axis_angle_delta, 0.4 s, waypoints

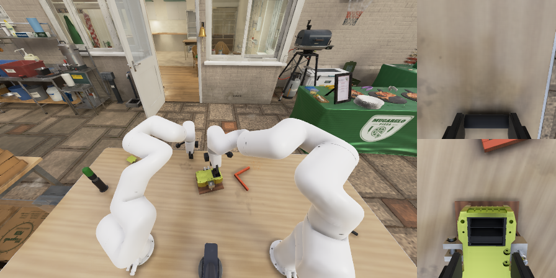R 435 -3 148, 0 -1 -100, -96 -29 0, 54. L 638 169 34, 0 1 -100, 100 2 0, 48. Camera -76 4 816, 75 4 -66, 5 -100 0

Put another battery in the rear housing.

right position: 0.1 -0.2 0.2
left position: 0.0 0.0 0.3; rotation: -0.57 -0.81 0.13 0.1; gripper: 3.8
